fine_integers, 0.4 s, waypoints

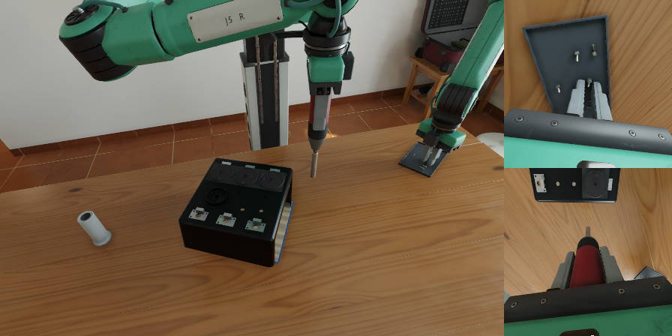R 542 -21 340, 0 0 -100, -97 26 0, 36. L 397 417 15, 0 0 -100, 95 31 0, 11. Camera 964 -194 624, -74 7 -67, 16 98 -8
54232,-2101,33950,19065,-24910,26,3629,39730,41659,1504,18477,25363,-3,1128

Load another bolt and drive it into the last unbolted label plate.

54216,-2078,34093,19070,-24910,26,37,39719,41675,1492,18484,25351,10,32
